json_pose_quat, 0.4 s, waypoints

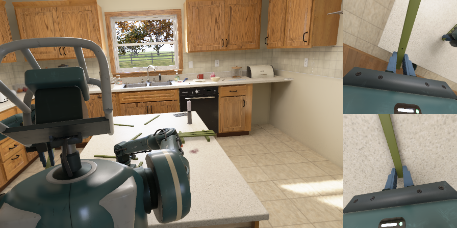R 581 -157 17, -1 0 -100, -45 -89 0, 17. L 473 136 265, 17 0 -98, 0 -100 0, 17. Base. Camera -476 -65 662, 92 -30 -26, -32 -95 -5
{"right": {"position": [0.581, -0.157, 0.017], "rotation": [0.001, 0.972, -0.233, -0.003], "gripper": 0.017}, "left": {"position": [0.473, 0.136, 0.265], "rotation": [0.001, 0.996, -0.001, 0.087], "gripper": 0.017}, "base": [0.000, 0.000, 0.000]}

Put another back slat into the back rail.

{"right": {"position": [0.582, -0.156, 0.076], "rotation": [0.001, 0.968, -0.250, 0.001], "gripper": 0.000}, "left": {"rotation": [0.001, 0.996, -0.001, 0.088], "gripper": 0.000}}
